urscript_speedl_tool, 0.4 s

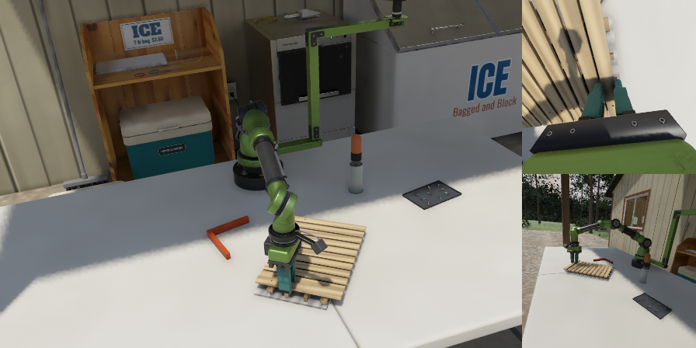R -1 817 937, 0 100 0, -36 0 -93, 22. Camera 1622, -4 49 87, 100 8 0

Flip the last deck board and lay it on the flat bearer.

speedl(in_tool([-0.003, 0.001, 0.006, 0.00, 0.00, 0.00]), a=5)
rq_move(160)
